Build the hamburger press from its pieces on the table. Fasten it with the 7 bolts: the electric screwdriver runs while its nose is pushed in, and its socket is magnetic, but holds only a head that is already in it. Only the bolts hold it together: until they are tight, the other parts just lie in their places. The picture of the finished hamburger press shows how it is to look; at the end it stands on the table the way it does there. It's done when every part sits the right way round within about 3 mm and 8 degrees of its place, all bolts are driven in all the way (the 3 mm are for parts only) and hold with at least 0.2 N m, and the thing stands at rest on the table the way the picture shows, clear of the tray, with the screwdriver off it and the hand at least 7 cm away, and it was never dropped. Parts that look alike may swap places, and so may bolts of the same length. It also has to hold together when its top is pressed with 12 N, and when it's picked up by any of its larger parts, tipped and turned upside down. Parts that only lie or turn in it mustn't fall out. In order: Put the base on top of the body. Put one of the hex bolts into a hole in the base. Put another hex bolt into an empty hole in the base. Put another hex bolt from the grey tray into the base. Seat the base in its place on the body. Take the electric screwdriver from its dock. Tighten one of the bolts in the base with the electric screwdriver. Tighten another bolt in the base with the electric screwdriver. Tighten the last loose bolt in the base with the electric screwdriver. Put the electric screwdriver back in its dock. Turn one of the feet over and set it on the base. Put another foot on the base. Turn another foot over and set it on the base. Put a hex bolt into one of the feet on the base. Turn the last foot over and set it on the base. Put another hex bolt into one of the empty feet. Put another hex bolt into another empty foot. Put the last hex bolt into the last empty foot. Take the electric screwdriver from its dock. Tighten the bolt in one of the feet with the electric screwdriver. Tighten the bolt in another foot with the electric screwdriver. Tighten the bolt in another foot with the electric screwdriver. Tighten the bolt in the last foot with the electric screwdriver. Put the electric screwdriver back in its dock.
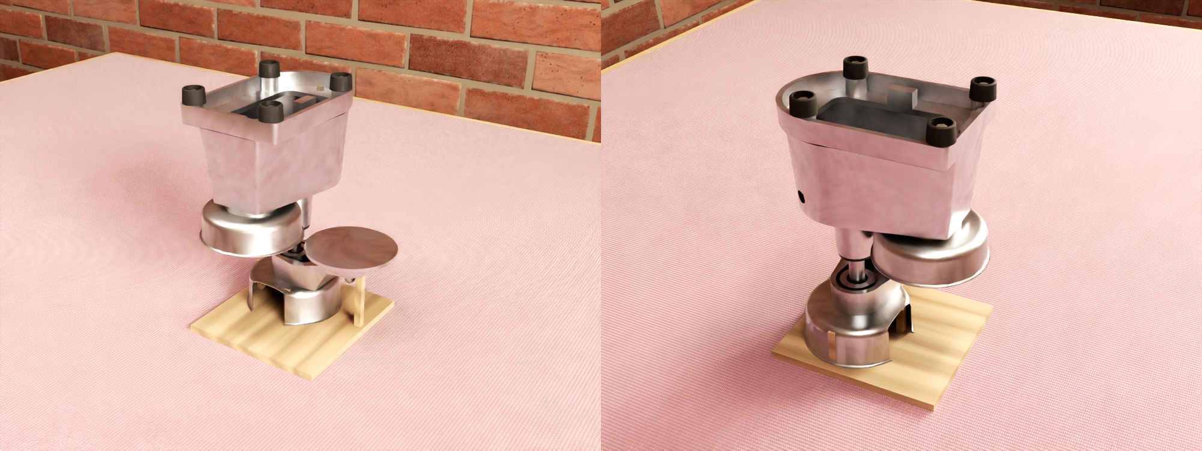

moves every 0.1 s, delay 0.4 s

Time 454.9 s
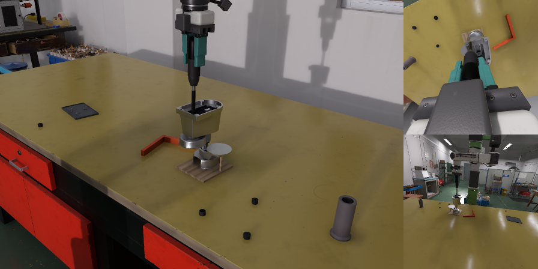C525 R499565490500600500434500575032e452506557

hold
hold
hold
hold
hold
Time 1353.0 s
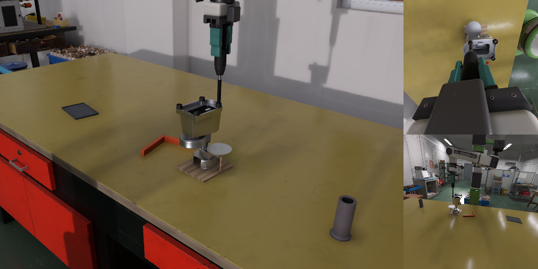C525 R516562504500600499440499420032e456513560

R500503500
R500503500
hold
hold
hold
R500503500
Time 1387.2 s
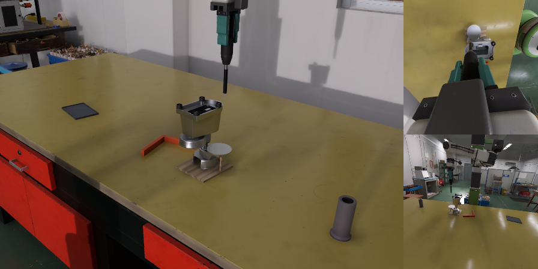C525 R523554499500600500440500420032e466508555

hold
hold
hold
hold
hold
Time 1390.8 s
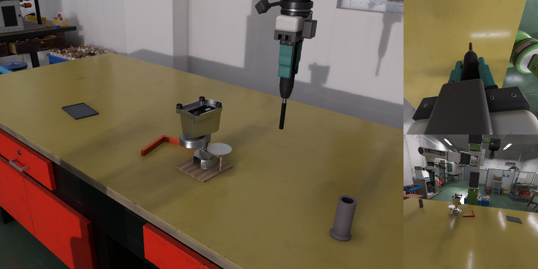C525 R557565460499600500446500416032e506512524

R531509464500498499500
R531508464500498499500
R532510463500498499500
R529511468500498499500e512500453
R520513479
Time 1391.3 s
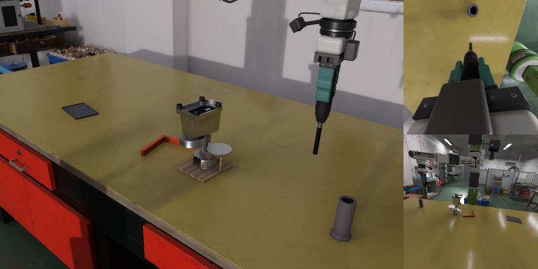C525 R574571441499600500449500414032e519514502

R511512490500499499500
R504507497
hold
hold
hold
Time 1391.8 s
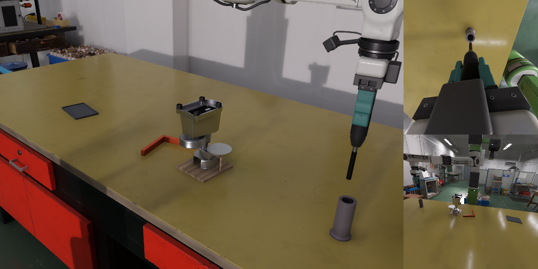C525 R586578427499600501452500412032e524516481

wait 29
R500504499
R500511499
R501519498
R501522499
R500526498
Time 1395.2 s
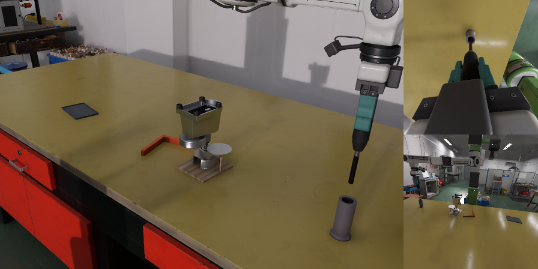C525 R586579427500600500452500412032e524516481

R500527499
R500527499
R500526500
R500526500
R500524500e499510494
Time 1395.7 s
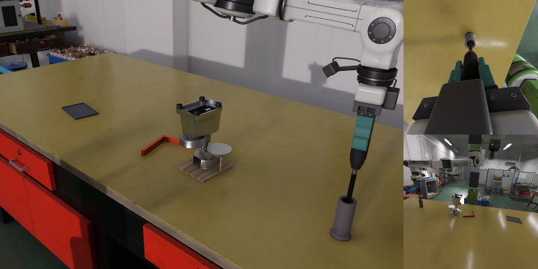C525 R587592426500600500452500412032e523523478

R499519500
R500513501
R500509501
R500508500
R499509500
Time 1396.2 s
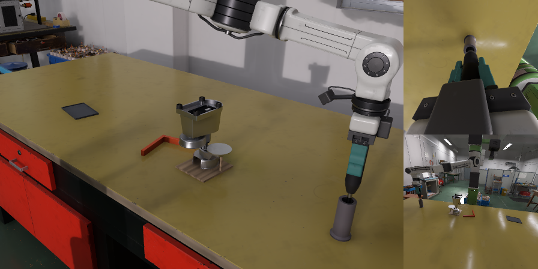C525 R587606426500600501452500412032e522530475

R499509500
R500506501
hold
hold
R500499499
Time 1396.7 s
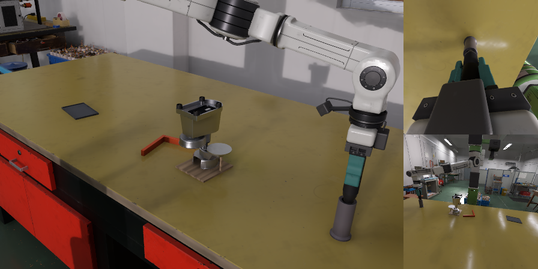C525 R586611426500600500452500412032e521533473

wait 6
R500500499499500500517
hold
hold
hold
hold
hold
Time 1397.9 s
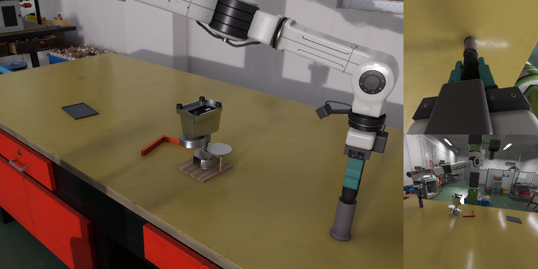C525 R586612426500600501452500412032e521533472

hold
hold
hold
hold
hold
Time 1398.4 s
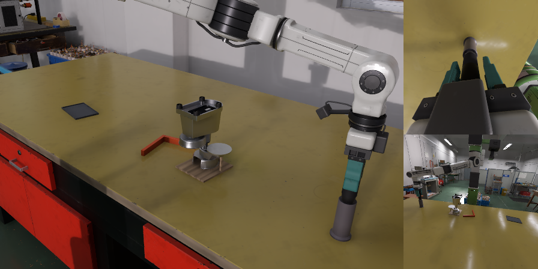C525 R587612426500600500452500412049e521533473

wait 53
R500499500
R500492501
R500482501
R501471500
R501462498e505479509
R500457498
R498456499
R493461493
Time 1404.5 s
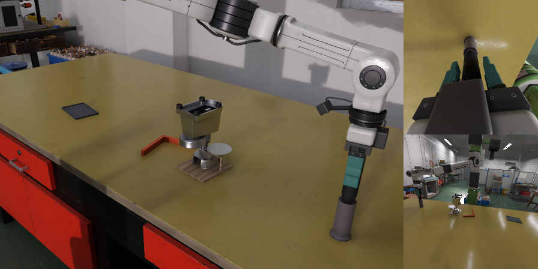C525 R587607427500600500452500412049e522530475

R487469486
R484480483
R486488484e501492499
R491495489
hold
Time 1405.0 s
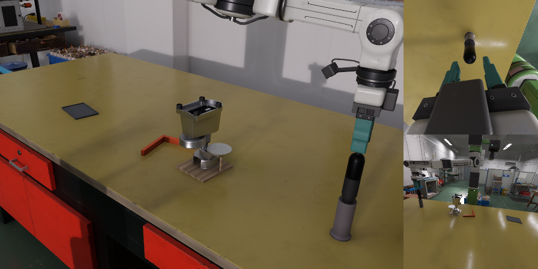C525 R585586424500600500452500412049e524520480

R499500499500500500500
hold
hold
hold
hold
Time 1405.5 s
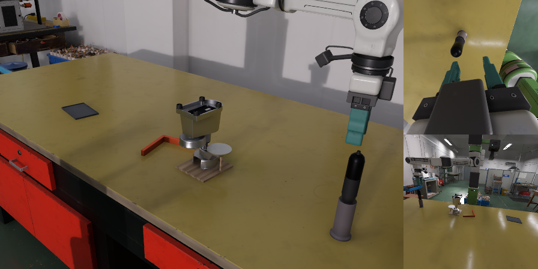C525 R580582419500600500452500412049e524518479

hold
hold
hold
hold
hold
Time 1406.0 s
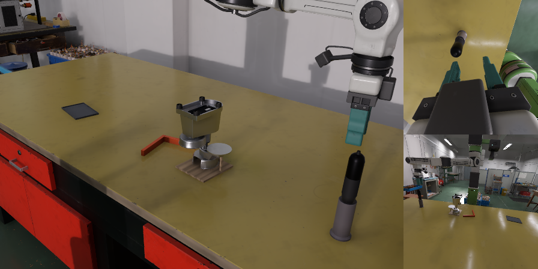C525 R580582419500600500452500412049e524518479

hold
hold
hold
hold
hold
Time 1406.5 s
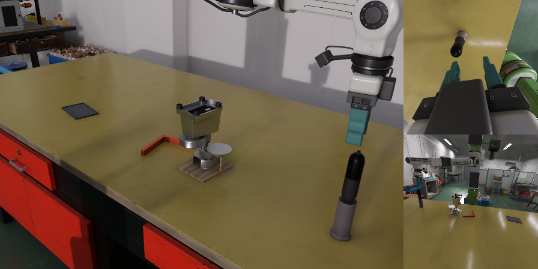C525 R580582419500600500452500412049e524518479

done
